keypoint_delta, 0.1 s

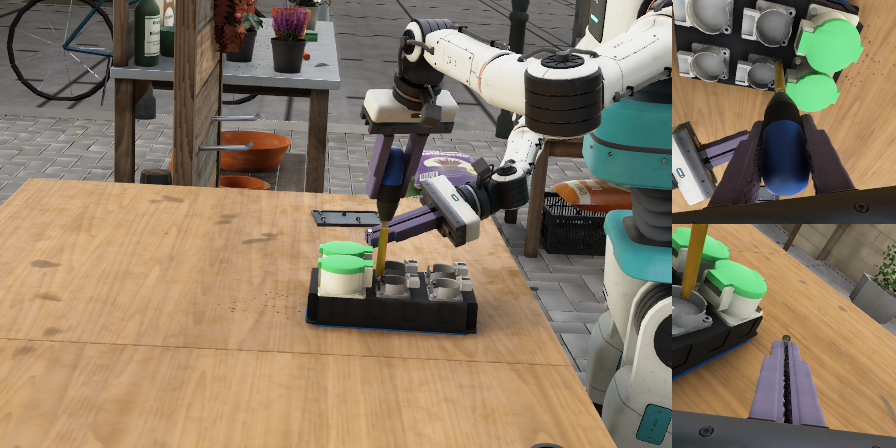R 93 527 1775, -89 29 -34, -43 -37 82, 3. L 101 410 1646, -15 91 39, -94 -1 -35, 36. Base. Camera 1363, 2 27 96, 100 -6 0

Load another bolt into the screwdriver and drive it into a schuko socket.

R500500500498498504502501496 L500499500536502511470501486 B500500500
